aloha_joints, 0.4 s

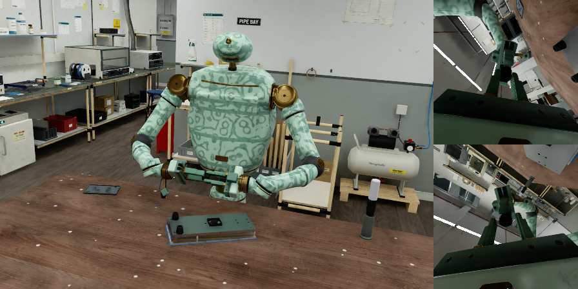R joints 32 28 -45 92 142 -61 -116, 432 9 968, -2 100 0, -71 -1 -71, 41. L joints 28 33 -40 94 145 -61 -28, 433 34 968, 4 -100 2, 71 1 -71, 23. Torso joints 350. Base. Camera 1757 454 1515, -92 -27 -29, -30 95 5
[0.482, 0.571, -0.700, 1.647, 2.538, -1.064, -0.495, 0.21, 0.556, 0.483, -0.778, 1.602, 2.472, -1.061, -2.025, 0.37, 0.350, 0.000, 0.000, 0.000]

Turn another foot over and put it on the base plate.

[0.479, 0.582, -0.695, 1.649, 2.546, -1.074, -0.494, 0.16, 0.550, 0.497, -0.768, 1.604, 2.487, -1.076, -2.025, 0.37, 0.350, 0.000, 0.000, 0.000]
